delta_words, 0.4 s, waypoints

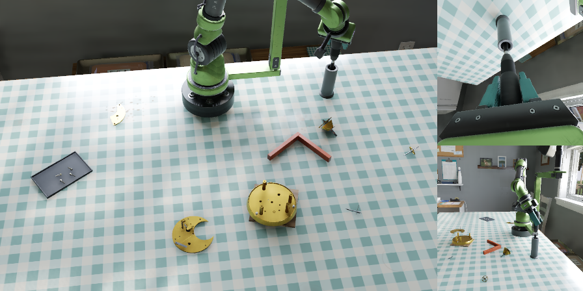R 353 1005 1264, 25 82 51, -90 0 44, 39. Camera 1974, 0 76 65, 100 0 0

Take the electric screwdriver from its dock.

R up 66 near 6 tipaway 0 close 39
